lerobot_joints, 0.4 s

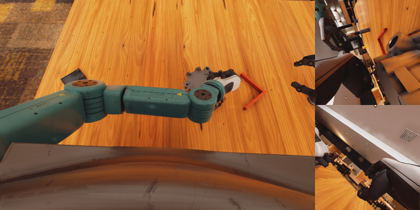R joints -34 35 38 121 121 -30 -73, 394 -396 231, 72 27 -64, 60 23 77, 48, tips 15 16 124, 21 78 125, 4 79 125. L joints 53 -5 -90 91 -19 -60 3, 446 -199 161, 89 2 -45, -5 100 -6, 0, tips 18 -37 106, 20 -54 108, 7 -44 66. Torso joints 323. Base. Head 3 66. Camera 122 3 594, 40 2 -92, 4 -100 0
{"right_j1.pos": -33.8, "right_j2.pos": 34.8, "right_j3.pos": 37.6, "right_j4.pos": 120.8, "right_j5.pos": 121.0, "right_j6.pos": -30.1, "right_j7.pos": -72.5, "right_grip.pos": 50, "right_thumb_x.pos": 15.0, "right_thumb_y.pos": 15.8, "right_thumb_z.pos": 124.1, "right_index_x.pos": 21.0, "right_index_y.pos": 78.3, "right_index_z.pos": 125.0, "right_middle_x.pos": 4.2, "right_middle_y.pos": 78.8, "right_middle_z.pos": 125.3, "left_j1.pos": 52.9, "left_j2.pos": -5.3, "left_j3.pos": -90.4, "left_j4.pos": 90.7, "left_j5.pos": -18.9, "left_j6.pos": -60.0, "left_j7.pos": 3.5, "left_grip.pos": 0, "left_thumb_x.pos": 18.2, "left_thumb_y.pos": -37.2, "left_thumb_z.pos": 106.3, "left_index_x.pos": 19.5, "left_index_y.pos": -53.5, "left_index_z.pos": 107.9, "left_middle_x.pos": 6.8, "left_middle_y.pos": -43.9, "left_middle_z.pos": 65.8, "t1.pos": 322.6, "forward.pos": 0.0, "left.pos": 0.0, "turn_left.pos": 0.0, "pan.pos": 2.5, "tilt.pos": 66.4}

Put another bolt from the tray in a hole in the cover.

{"right_j1.pos": -33.9, "right_j2.pos": 34.7, "right_j3.pos": 37.6, "right_j4.pos": 120.8, "right_j5.pos": 121.1, "right_j6.pos": -30.2, "right_j7.pos": -72.6, "right_grip.pos": 50, "right_thumb_x.pos": 15.0, "right_thumb_y.pos": 15.5, "right_thumb_z.pos": 124.1, "right_index_x.pos": 21.1, "right_index_y.pos": 78.5, "right_index_z.pos": 125.0, "right_middle_x.pos": 4.3, "right_middle_y.pos": 79.0, "right_middle_z.pos": 125.3, "left_j1.pos": 48.9, "left_j2.pos": -5.5, "left_j3.pos": -92.8, "left_j4.pos": 88.7, "left_j5.pos": -33.3, "left_j6.pos": -59.2, "left_j7.pos": 5.3, "left_grip.pos": 0, "left_thumb_x.pos": 18.5, "left_thumb_y.pos": -39.5, "left_thumb_z.pos": 104.9, "left_index_x.pos": 19.0, "left_index_y.pos": -51.3, "left_index_z.pos": 106.4, "left_middle_x.pos": 6.8, "left_middle_y.pos": -44.0, "left_middle_z.pos": 66.2, "t1.pos": 322.7, "forward.pos": 0.0, "left.pos": 0.0, "turn_left.pos": 0.0, "pan.pos": 2.5, "tilt.pos": 66.4}
